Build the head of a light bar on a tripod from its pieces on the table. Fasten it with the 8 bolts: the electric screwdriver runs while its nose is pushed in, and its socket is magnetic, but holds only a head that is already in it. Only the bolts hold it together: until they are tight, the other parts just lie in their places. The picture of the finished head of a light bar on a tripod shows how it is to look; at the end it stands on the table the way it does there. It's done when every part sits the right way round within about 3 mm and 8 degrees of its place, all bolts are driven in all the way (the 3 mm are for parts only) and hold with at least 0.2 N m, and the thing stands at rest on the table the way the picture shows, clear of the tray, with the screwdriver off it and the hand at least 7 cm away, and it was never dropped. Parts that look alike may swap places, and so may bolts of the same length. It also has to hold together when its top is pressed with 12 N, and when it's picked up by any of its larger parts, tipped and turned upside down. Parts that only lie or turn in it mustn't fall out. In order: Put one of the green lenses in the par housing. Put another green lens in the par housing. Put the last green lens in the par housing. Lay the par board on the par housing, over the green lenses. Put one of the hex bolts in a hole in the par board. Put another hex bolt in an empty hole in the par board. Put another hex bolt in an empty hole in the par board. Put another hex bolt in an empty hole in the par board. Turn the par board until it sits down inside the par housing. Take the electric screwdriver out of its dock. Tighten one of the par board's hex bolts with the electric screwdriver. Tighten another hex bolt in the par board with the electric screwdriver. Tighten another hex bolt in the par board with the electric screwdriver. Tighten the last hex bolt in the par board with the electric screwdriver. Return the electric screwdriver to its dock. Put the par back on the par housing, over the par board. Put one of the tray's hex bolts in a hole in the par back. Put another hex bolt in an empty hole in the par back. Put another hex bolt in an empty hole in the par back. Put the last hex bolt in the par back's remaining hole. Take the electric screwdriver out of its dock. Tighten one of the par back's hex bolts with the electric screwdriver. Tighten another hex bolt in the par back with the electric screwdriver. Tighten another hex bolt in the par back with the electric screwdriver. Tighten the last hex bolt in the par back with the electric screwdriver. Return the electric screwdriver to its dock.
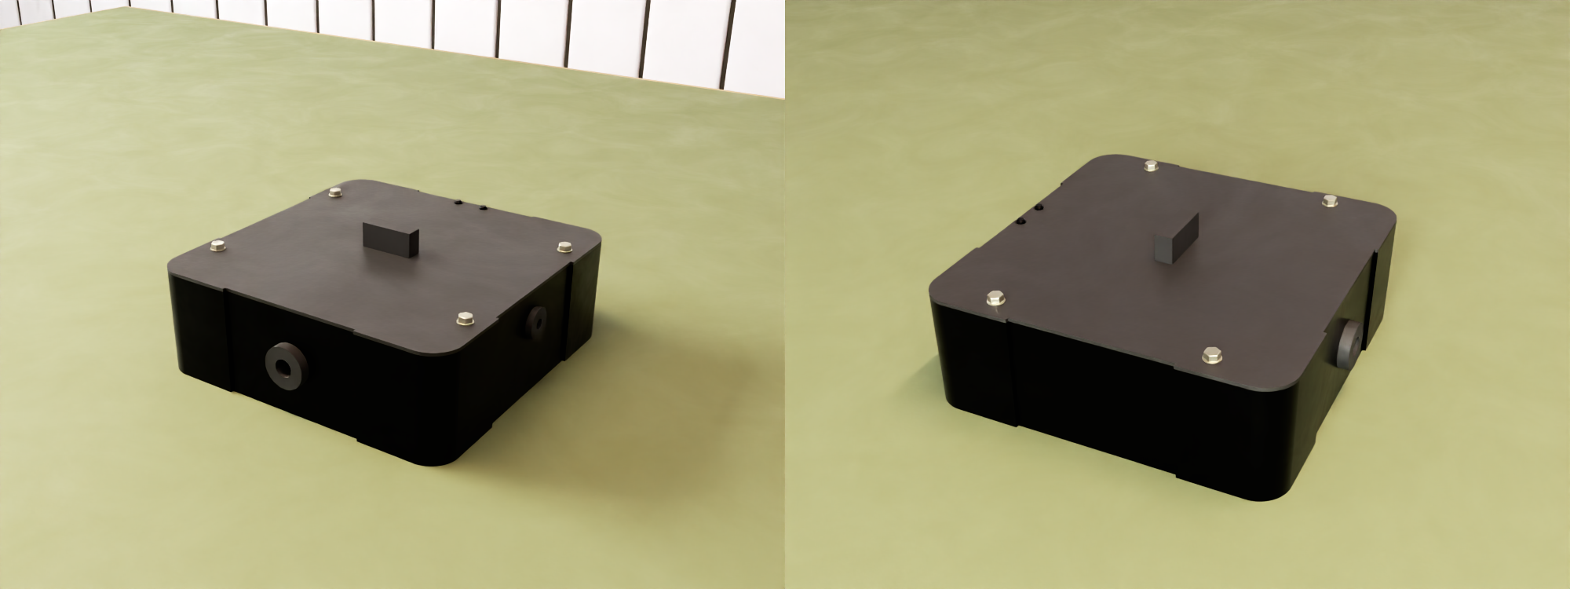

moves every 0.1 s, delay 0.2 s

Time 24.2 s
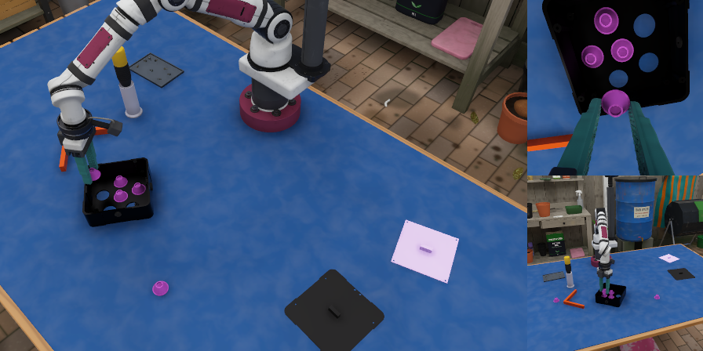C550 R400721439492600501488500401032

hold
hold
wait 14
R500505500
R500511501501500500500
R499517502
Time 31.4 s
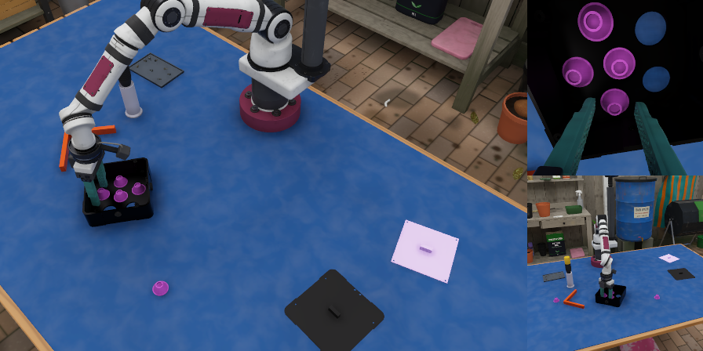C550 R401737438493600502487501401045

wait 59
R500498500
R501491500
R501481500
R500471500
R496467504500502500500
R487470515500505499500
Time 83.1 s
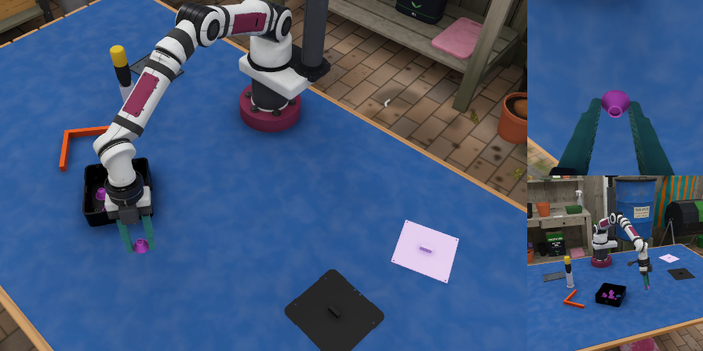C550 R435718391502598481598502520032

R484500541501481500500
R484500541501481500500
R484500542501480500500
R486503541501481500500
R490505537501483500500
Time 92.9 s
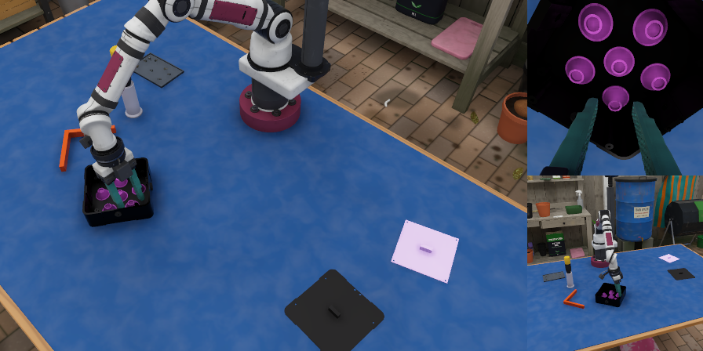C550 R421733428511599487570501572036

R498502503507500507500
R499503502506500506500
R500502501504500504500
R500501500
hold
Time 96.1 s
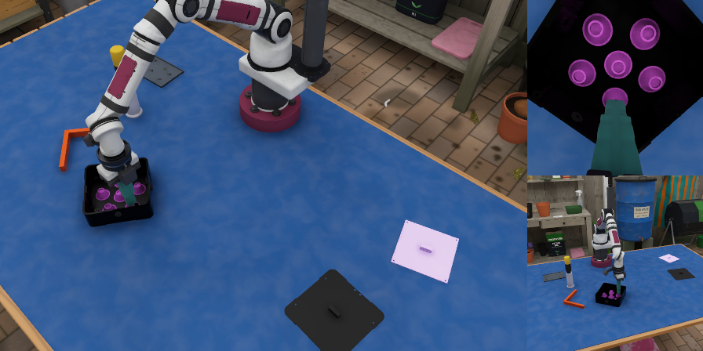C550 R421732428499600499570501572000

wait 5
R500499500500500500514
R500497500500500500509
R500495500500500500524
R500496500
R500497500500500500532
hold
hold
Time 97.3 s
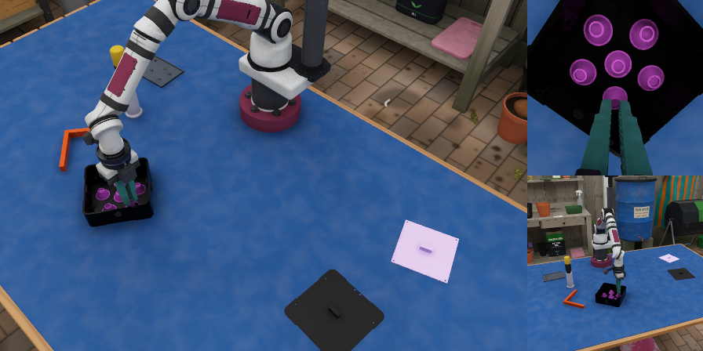C550 R421731428499600499570501572015

hold
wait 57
R500495499
R500487499
R500478499
R501470500500500500503
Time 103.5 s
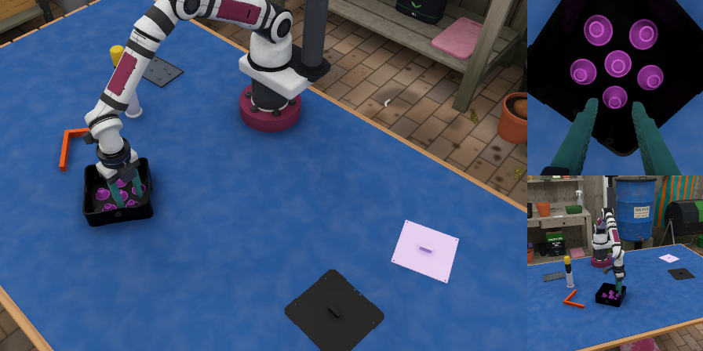C550 R421730428499600499570501572040

R505468494500499500500
R513472485
R524483476500498499495
R535494471500497499493
R542501470500497499500
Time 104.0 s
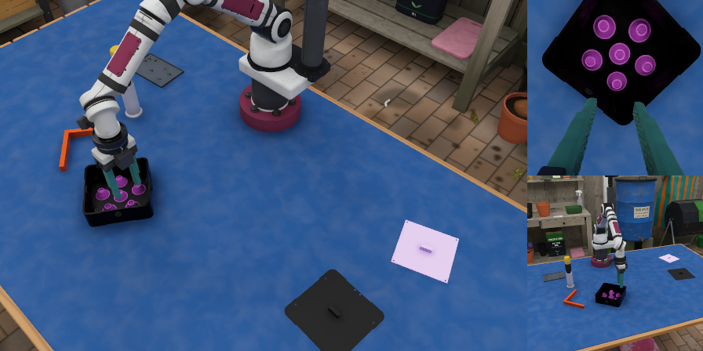C550 R423716426499600499569502572043

R545503471499497499500
R546503472499497499500
R547503473499497499497
R547504474
R548504475499498499500
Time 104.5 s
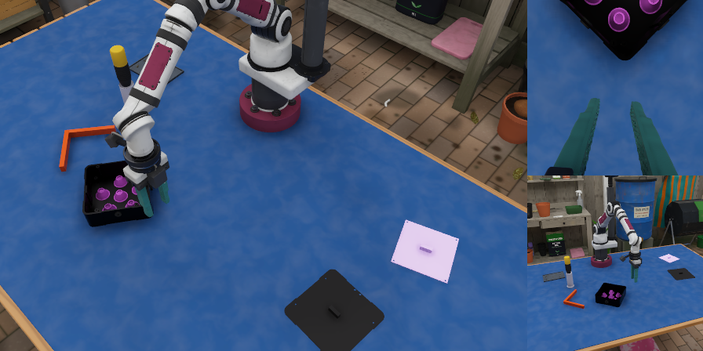C550 R441715412499600498566502575036

R548504475499497499500
R547503475499497499497
R547504474499497499507
R547505474499497498500
R548506476499497498500
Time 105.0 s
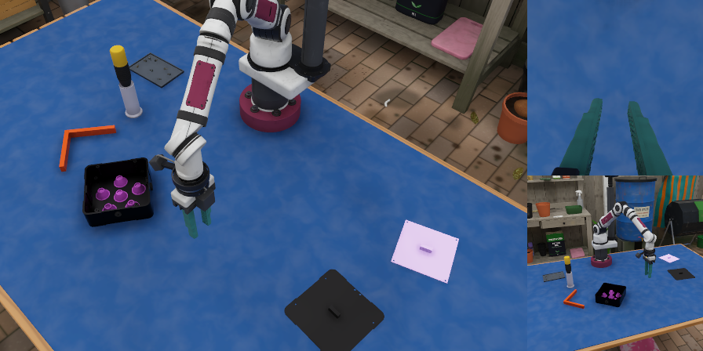C550 R468717398500600498562502579030

R550506479499497499500
R552504483499497499500
R554503487499497499503
R555502492
R555503496499498499495
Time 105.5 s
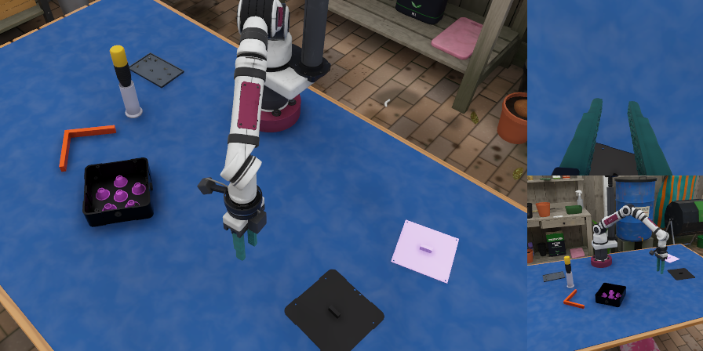C550 R493719387501600498558502582030

R554504499500497498500
R554505502500497498494
R554505504499497499500
R554505506499498499500
R554504507500498499500
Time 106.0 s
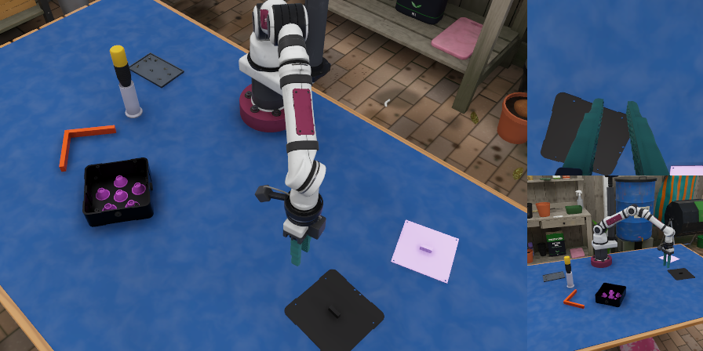C550 R520721385502600497554501584027

R553504507500497498500
R553503507500497498500
R553503507500497499500
R553502506499498499500
R553503507499498499503
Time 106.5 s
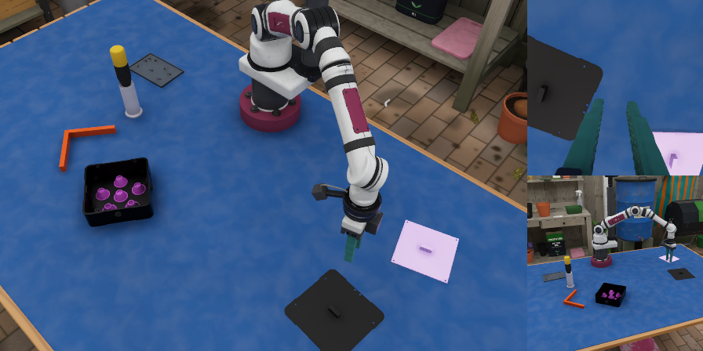C550 R548723389503600497550501587027

R553504508500497498500
R554504510500497498500
R552503513500498498496
R548502516499498499500
R535505514499498499500
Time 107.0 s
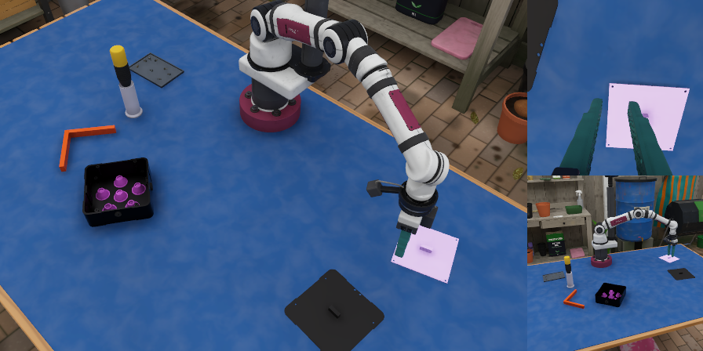C550 R575724393503600497546501589030

R521510508
R509509503
R503505501
hold
R500500500
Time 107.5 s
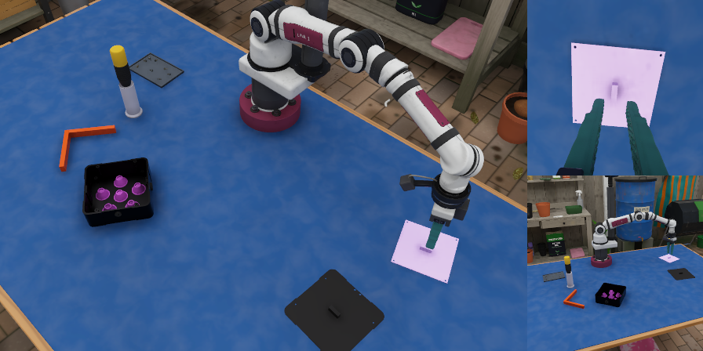C550 R590727398504600496544502590026

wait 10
R500500500500500500496
R499504500
R498510500500500500494
R497515500
R498517500
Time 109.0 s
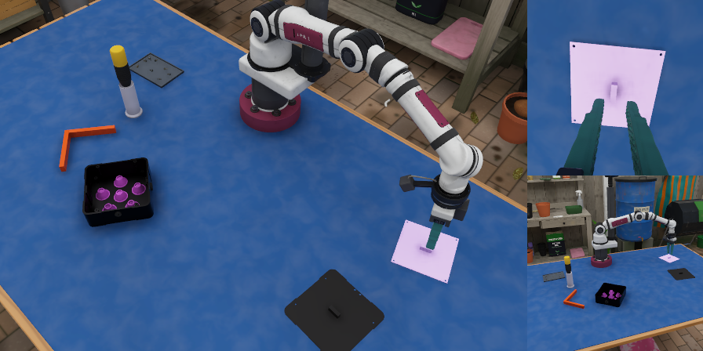C550 R590728399505600496544501590025

R499516500
R500513500
R500508500
hold
hold
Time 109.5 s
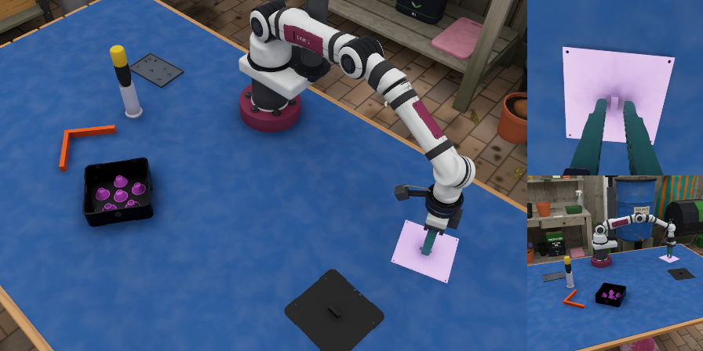C550 R589736399504600496544501590020

R500500500
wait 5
R500500500500500500480
hold
hold
hold
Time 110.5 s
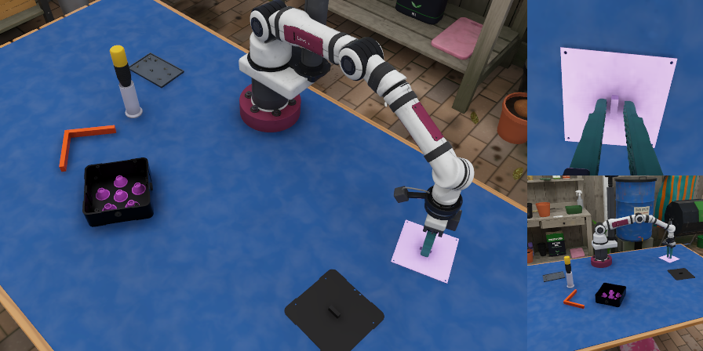C550 R589737399505600496544501590020

hold
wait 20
R500494500
R499486500
R491481497502504498500
R480481492504509497500
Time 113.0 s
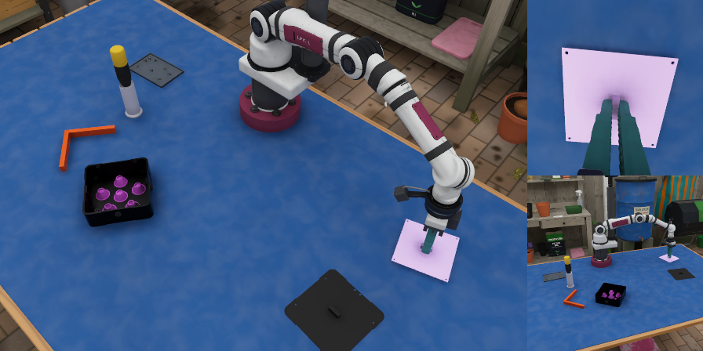C550 R589736398505600496544501590007

R468483489506514495500
R459485489507518493500
R453486492507521491500
R451485495507523490500
R450485497506523490500
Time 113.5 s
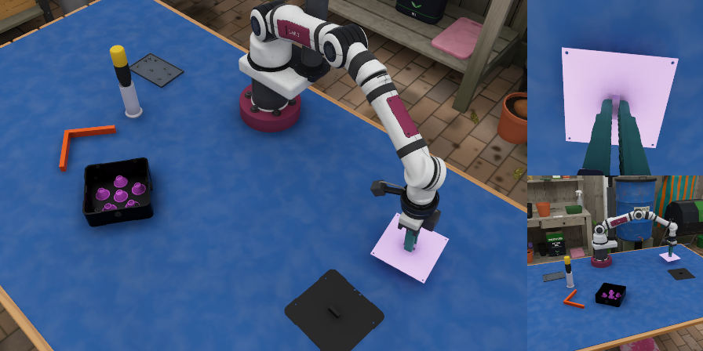C550 R575726394514599502562490578007

R450486498505523490500
R450486498505523489500
R449485498504522488500
R449484497502522488500
R450484496501522489500
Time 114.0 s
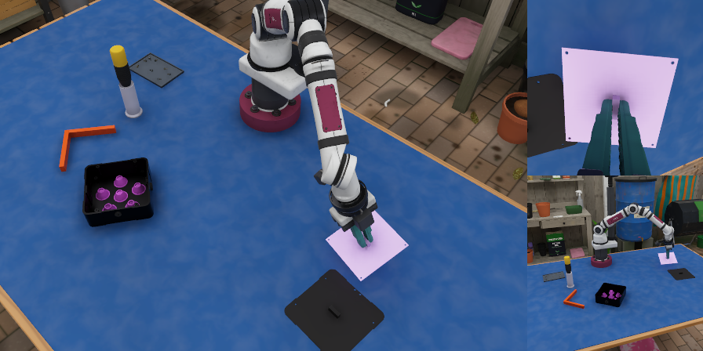C550 R550719393535594501583469545007

R450484497500523488500
R450485499499523488500
R450483503498523488500
R451481507497524488500
R452480511495524488500
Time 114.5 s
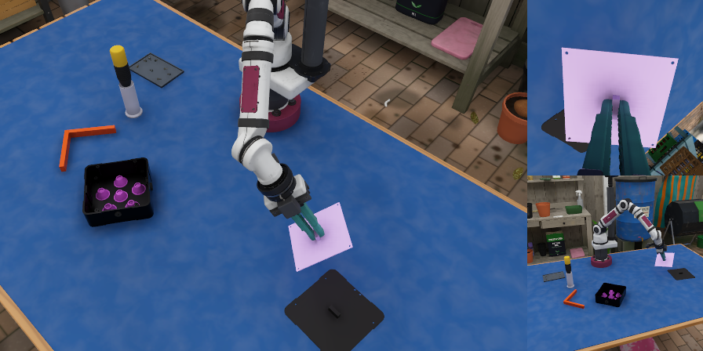C550 R524711392551584483586450511007

R453480513494524488500
R454480516492524489500
R454480517491524490500
R452479519491523491500
R451478520490523492500
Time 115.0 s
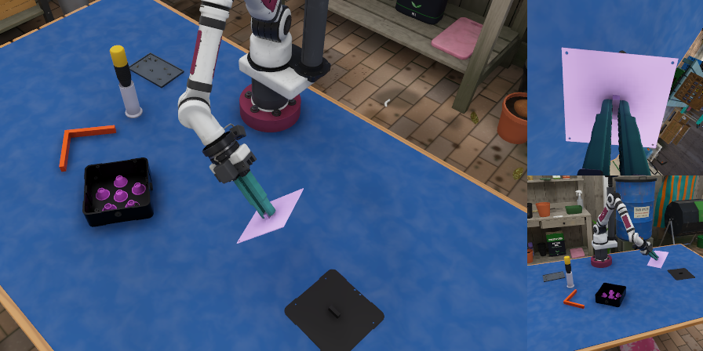C550 R500701399554569451571432483007

R451478520489523493500
R453479519488523494500
R457484519489521496500
R463492519490520497500
R472497516492516498500
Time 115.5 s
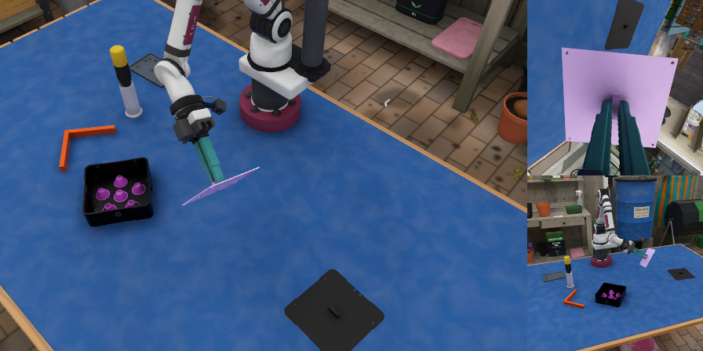C550 R476690409535550421552419472007

R482500511494511499500
R490501506496506500500
hold
hold
hold
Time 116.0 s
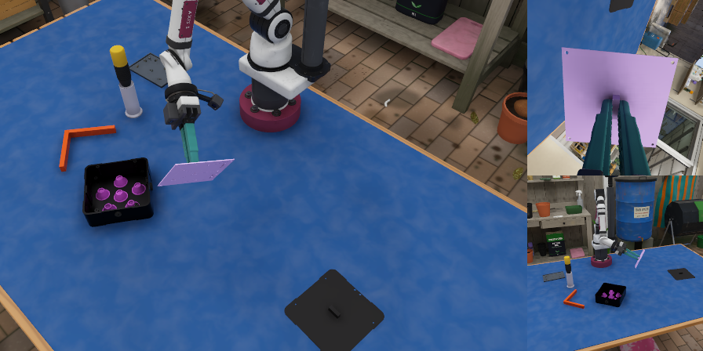C550 R465689416519539410544415472007

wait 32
R498500500501499500500
R494499501504499500500
R487500502508498501500
R479500503513497502500
R473504506517497503500
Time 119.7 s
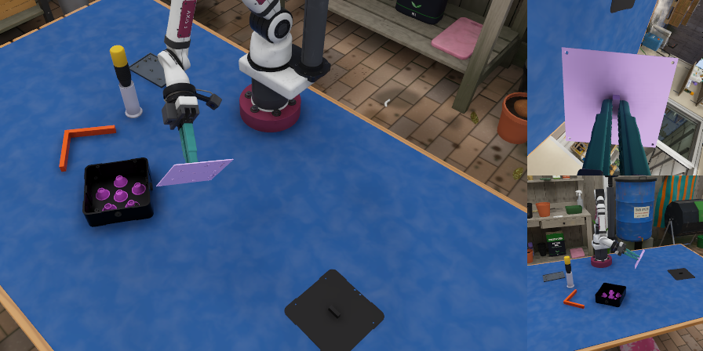C550 R464689416520541411544415470007

R468510509520496504500
R465517512521495506500
R464522514521495507500
R464525515522495508500
R464527515522494509500
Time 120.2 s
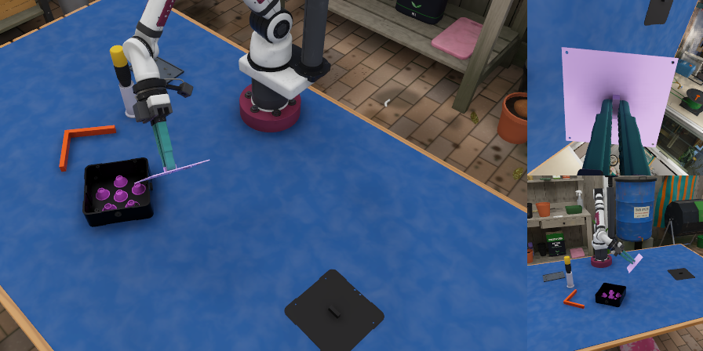C550 R452692419523563426550427453007

R463527515522492510500
R462528516522492511500
R461527517522491513500
R463525519521491514500
R466523519520491514500
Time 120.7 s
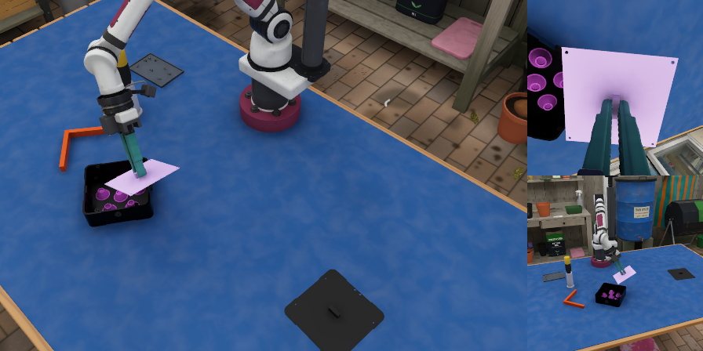C550 R431705427518590461567460437007

R470520519517491513500
R477517515513492511500
R487515510508495507500
R495512505505498503500
R500506502502499501500
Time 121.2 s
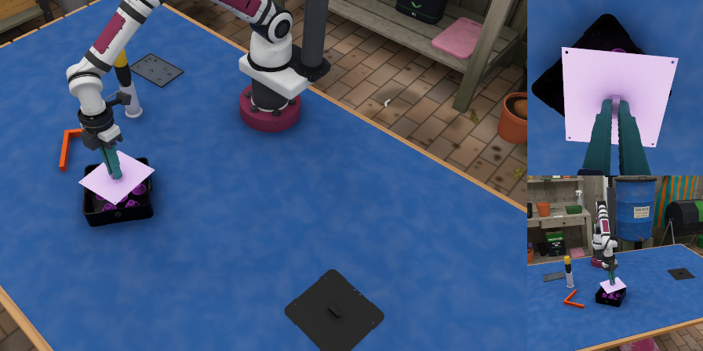C550 R414716436500600492581495442007

hold
hold
R500500500
hold
hold
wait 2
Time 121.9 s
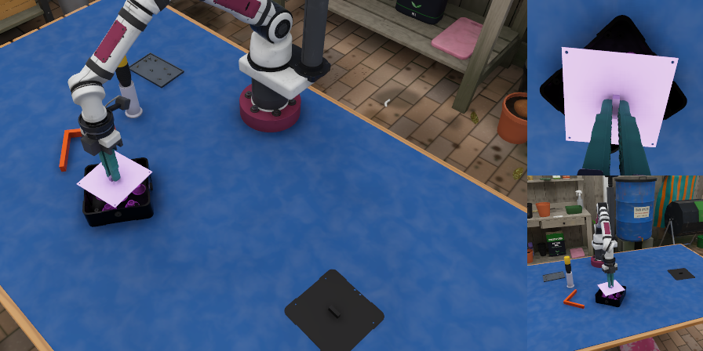C550 R413719437497600496582500443007

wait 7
R500503500
R499507500
R499510500
R499510500
R499508500
hold
hold
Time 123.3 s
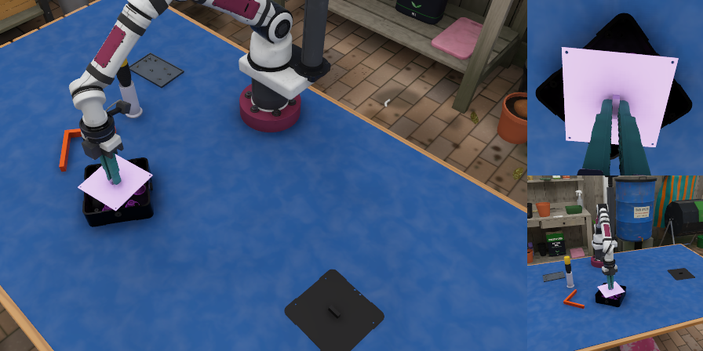C550 R413722437498600496582500443007

hold
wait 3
R500501499
R500502499
R501503500
R501504500
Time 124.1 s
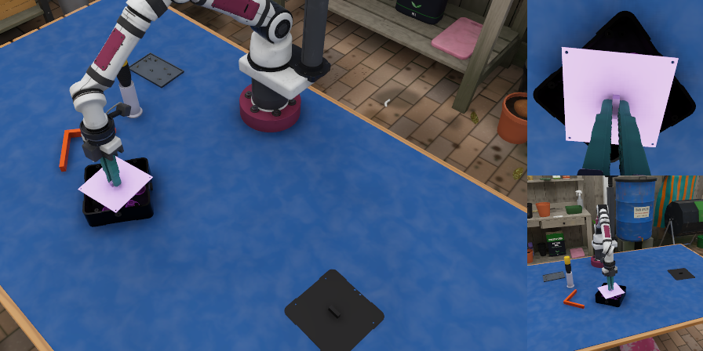C550 R412723437497600496582500443007

R500503500
R500500500
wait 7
R500500500500500500515
R500500500500500499513
hold
hold
hold
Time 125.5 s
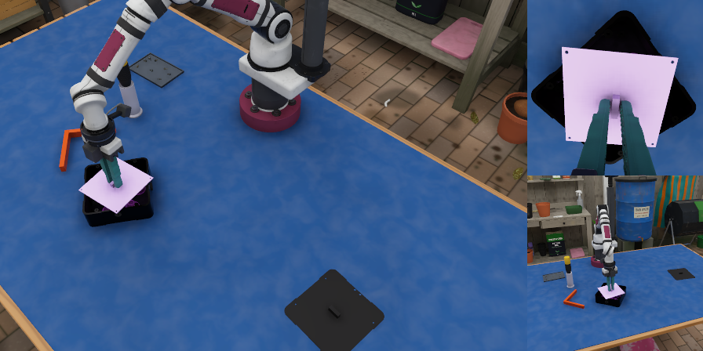C550 R413724437498600496582499443019

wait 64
R500498500
R500491501
R499481502500501500505
R497468504500502500500
R496458507500503500504
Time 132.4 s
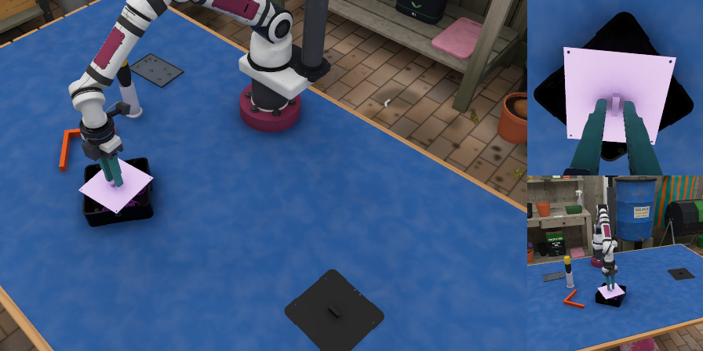C550 R413722437498600496582499443020

R494451510501504500500
R492448511501504499500
R491446512501505499500
R491446515502505499506
R492448518502507499500
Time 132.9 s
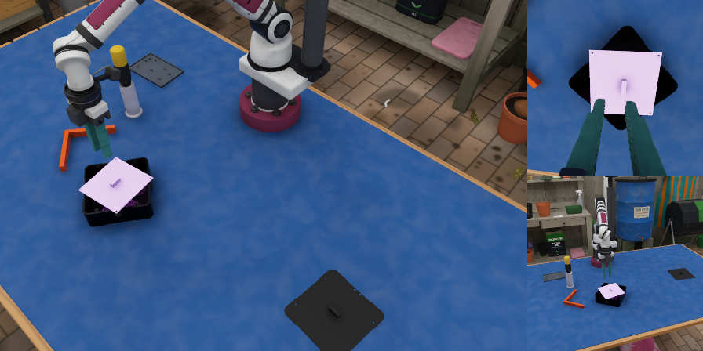C550 R410701441498600496579499439024

R491452523502509498513
R490459532502512498500
R489468541503515497509
R488481549504517497500
R488491554504519496508
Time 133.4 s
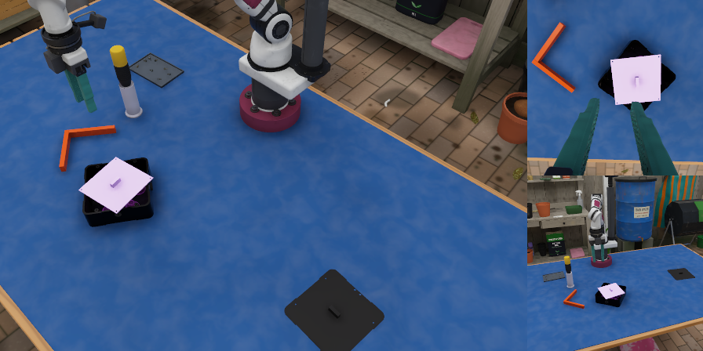C550 R405674454499600498568499426043

R489497555503519496500
R489499555503520496508
R490500555503520496500
R493500555503520496506
R496500554503519496500
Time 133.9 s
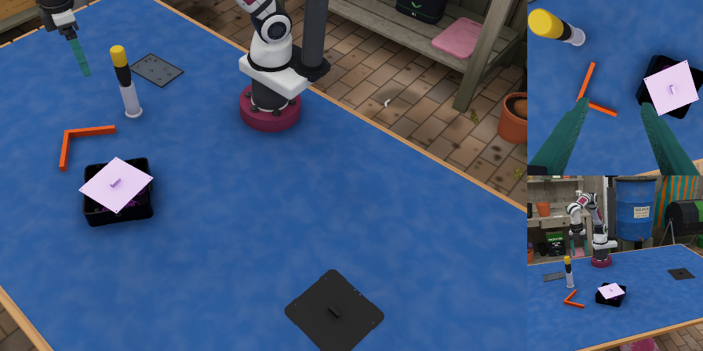C550 R400670481506600501540499408061

R499500554502519496504
R502500554502520496500
R505500553502520496503
R508500552502520496500
R511500552501520496500
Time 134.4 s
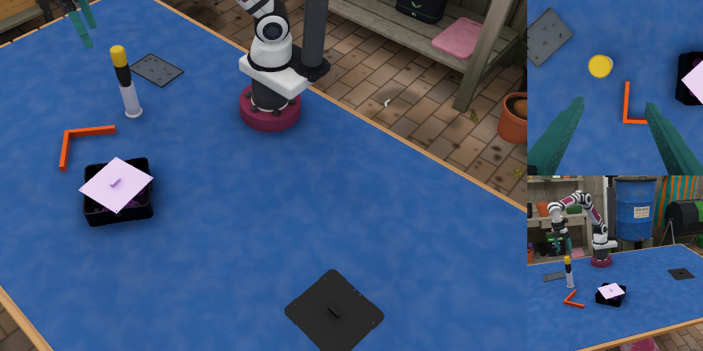C550 R399670508514599500507499400074

R514501552501519496500
R515502551500519495504
R516506550500520495500
R516513548500520495500
R515524543500518496500
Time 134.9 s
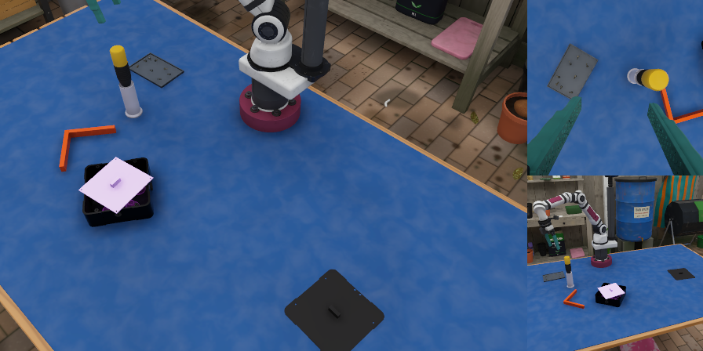C550 R405670533520598494473500404078

R513535538500515497500
R511543529500512497500
R509548521500509498500
R507551514500506499500
R506553511500505499500
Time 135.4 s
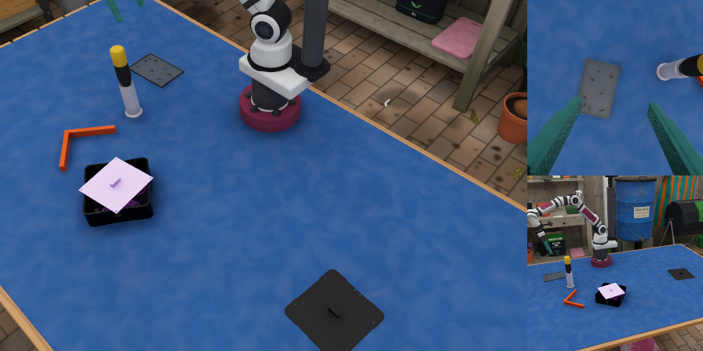C550 R412683551523596487449500414078

R506554509500505499500
R506554509501504500500
R506551509501504500500
R506546507500503500500
R504535505500502501500
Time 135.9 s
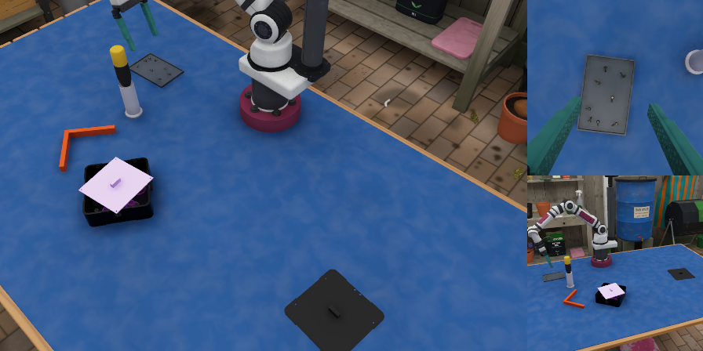C550 R415713557524596484440501420078

R502524502501501501500
R500511501
hold
hold
R500500500
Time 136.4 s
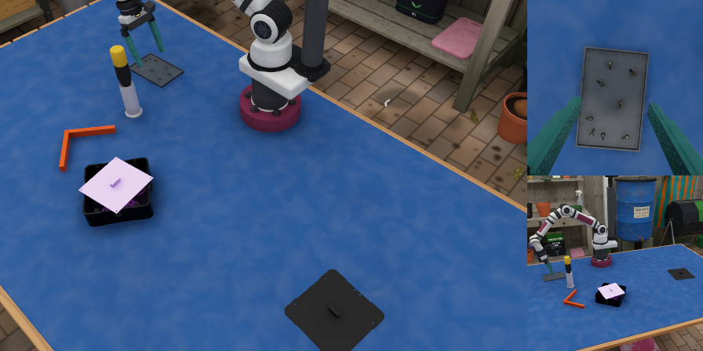C550 R417726559523596483438501422078

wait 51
R500495500500501500500
R500489500500503500492
R501489500501509501500
R502495500501517502482
R503499501502525502500
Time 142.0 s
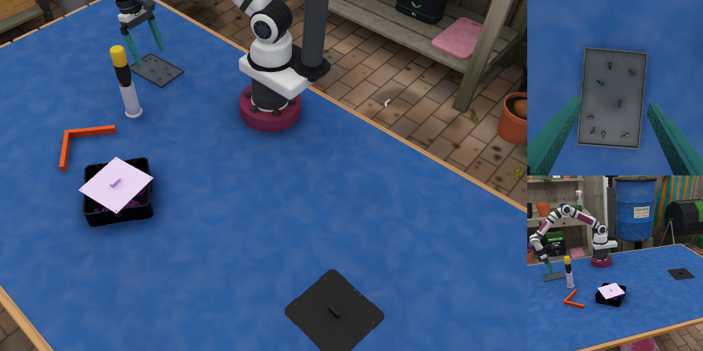C550 R417724559523596483437501423078

R504500501503529502490
R504501500504531502500
R504502500504533502490
R503503500505535502500
R503504500505535501492
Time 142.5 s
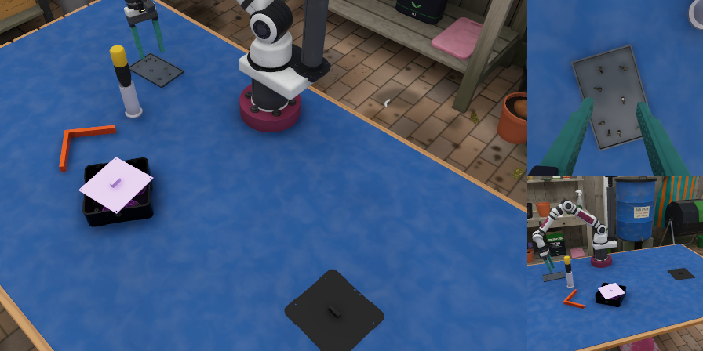C550 R418723558511597480410501456051

R504506500505535500500
R504507500505534500493
R504507499505534499500
R504506499505535498497
R504506500504535498500
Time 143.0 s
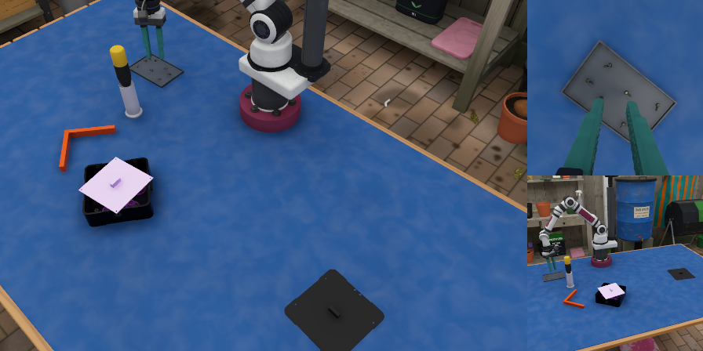C550 R420726558499599485401501510026

R504506500504535498500
R504505500504534497500
R504504500503532497500
R504504500502529497500
R503503500502526497500
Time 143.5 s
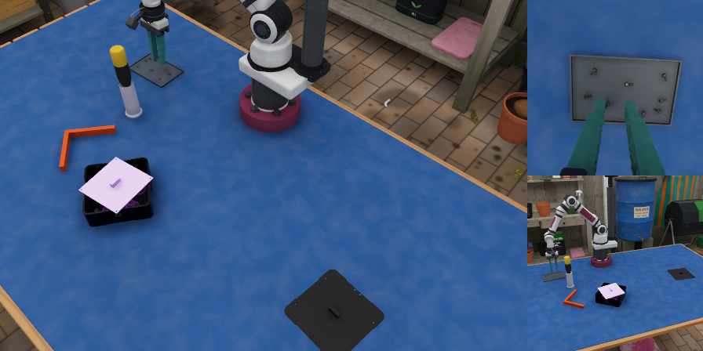C550 R421729558496600495429500570023

R502506500502520497500
R502509500501512498500
R501509500500506499500
R500504499500502500500
hold
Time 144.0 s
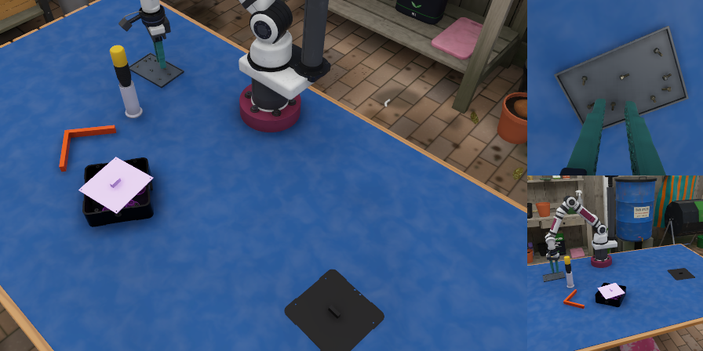C550 R422732558500600499460501592023

hold
hold
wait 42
R500500500500500500489
R501501501
R501503501500501500500
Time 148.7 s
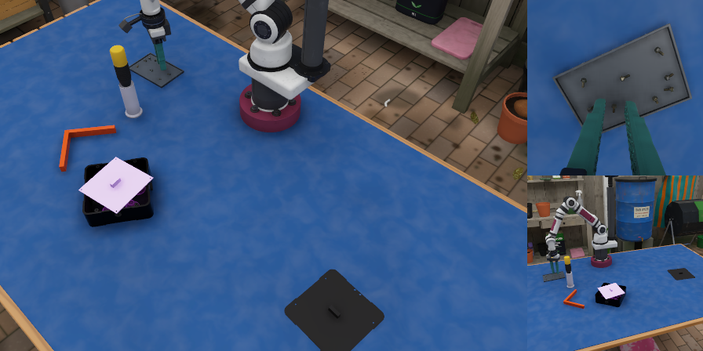C550 R422733557500600499463501593023

R500504500500502500500
R500504500
R500505500
R501506500
R500507500
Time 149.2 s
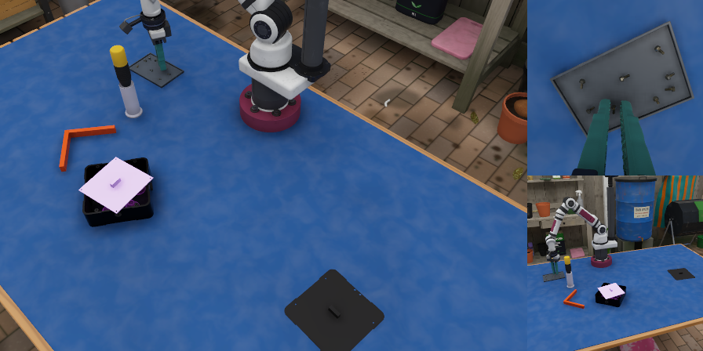C550 R422735558500600499465501594012

R500506500
R500504500
R500500500
hold
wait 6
R500500500500500500488
